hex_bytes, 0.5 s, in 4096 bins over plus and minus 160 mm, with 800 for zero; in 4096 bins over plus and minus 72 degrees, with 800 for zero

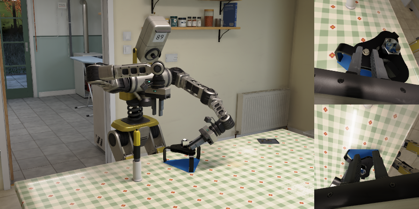R 4 407 1588, 0 100 0, -84 0 54, 24. L 175 592 1656, -82 55 -14, -21 -6 98, 19. Base. Camera 703, 0 23 97, 100 0 0

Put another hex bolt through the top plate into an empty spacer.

800800800800800800C828ED88C5E87F874381BC49800800800
